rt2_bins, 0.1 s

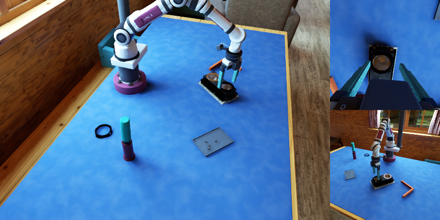R 484 56 92, 0 0 -100, -65 -76 0, 79. Camera 486 -901 814, -22 67 -71, 95 31 0

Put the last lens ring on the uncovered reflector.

0 125 112 127 128 129 127 3
